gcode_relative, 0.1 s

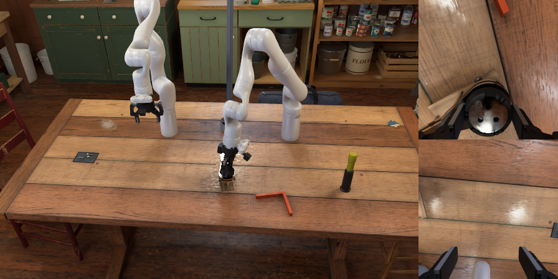R 369 -340 1051, 0 0 -100, 9 -100 0, 84. L 459 24 861, 4 -11 -99, 96 -28 7, 65. Camera 1814 136 2060, -79 -11 -60, -11 99 -4

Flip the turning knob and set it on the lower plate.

T2 G91 G1 X0.1 Y-1.7 Z-0.3 A0.7 B0.0 C-0.5 S55.8
